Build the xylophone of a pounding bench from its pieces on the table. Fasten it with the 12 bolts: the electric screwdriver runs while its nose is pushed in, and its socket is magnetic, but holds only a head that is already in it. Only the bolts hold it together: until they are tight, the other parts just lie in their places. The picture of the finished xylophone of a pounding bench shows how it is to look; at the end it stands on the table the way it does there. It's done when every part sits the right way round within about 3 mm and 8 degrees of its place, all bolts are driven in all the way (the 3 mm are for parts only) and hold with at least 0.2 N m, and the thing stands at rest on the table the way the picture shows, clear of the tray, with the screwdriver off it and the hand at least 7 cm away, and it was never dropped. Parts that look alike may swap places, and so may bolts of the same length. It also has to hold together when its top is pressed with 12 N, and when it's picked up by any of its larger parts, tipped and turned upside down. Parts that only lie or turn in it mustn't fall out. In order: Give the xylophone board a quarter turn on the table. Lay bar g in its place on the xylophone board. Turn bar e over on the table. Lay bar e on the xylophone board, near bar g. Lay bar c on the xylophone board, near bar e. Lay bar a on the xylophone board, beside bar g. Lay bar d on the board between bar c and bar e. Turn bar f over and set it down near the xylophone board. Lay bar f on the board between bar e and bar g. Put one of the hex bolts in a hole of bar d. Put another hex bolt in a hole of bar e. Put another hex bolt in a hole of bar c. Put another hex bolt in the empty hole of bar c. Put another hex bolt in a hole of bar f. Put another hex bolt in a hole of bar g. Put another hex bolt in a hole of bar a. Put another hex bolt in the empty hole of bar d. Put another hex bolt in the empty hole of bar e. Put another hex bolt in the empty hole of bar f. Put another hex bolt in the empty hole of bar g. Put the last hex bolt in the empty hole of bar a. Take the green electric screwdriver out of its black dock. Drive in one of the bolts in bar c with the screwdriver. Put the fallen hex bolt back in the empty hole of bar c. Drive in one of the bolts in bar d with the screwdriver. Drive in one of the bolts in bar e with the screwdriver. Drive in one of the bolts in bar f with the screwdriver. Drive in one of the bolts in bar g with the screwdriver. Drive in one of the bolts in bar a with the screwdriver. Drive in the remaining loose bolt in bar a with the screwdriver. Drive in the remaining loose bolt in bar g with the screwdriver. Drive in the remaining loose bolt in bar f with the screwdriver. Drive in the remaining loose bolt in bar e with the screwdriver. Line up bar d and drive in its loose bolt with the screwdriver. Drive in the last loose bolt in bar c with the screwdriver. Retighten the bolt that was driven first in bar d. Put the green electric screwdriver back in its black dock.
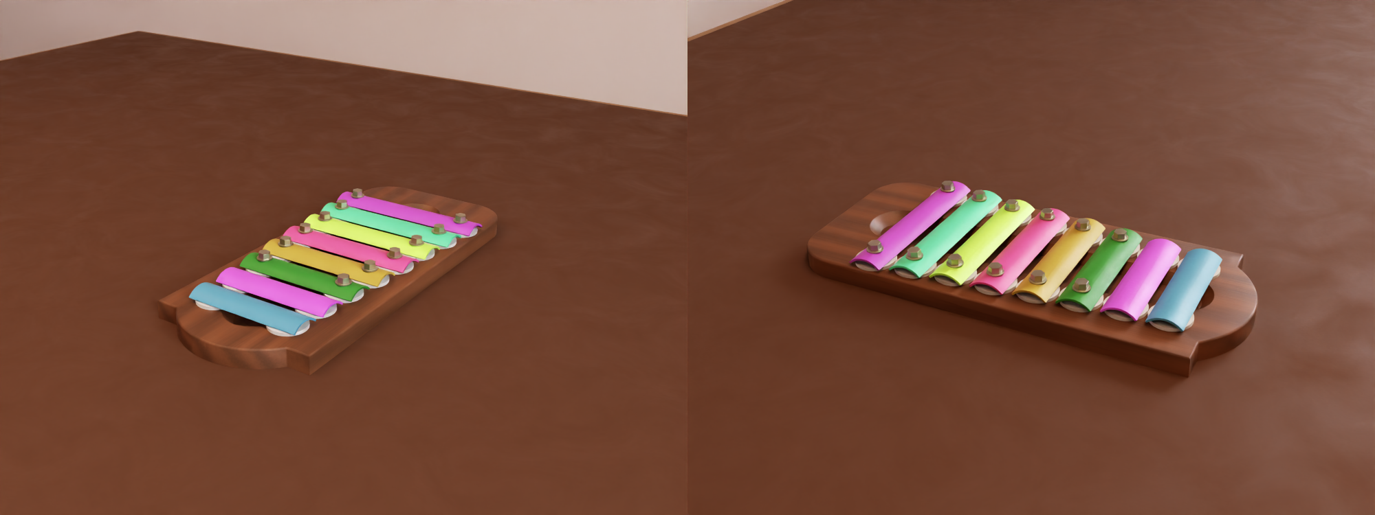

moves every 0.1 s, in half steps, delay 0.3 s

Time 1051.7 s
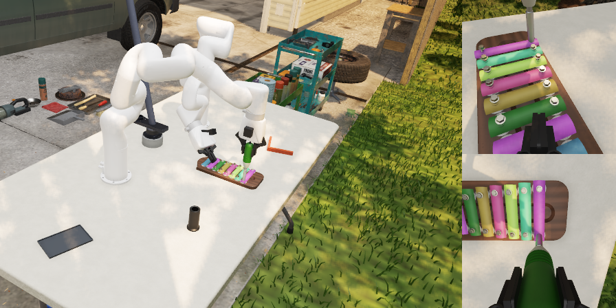C529 R544710630500600501591501458035e443618612 L509741659558557442429499429000e489615740

hold
hold
hold
hold
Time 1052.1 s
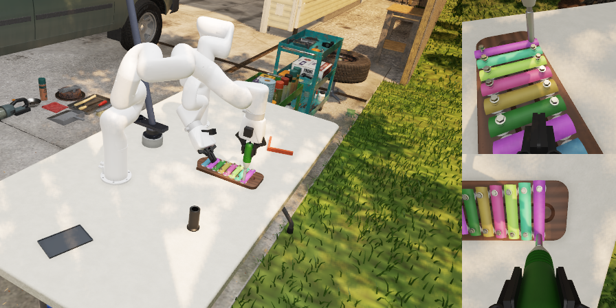C529 R544710630500600501591501458035e443618612 L509741659558557442429499429000e489615740

hold
hold
hold
hold
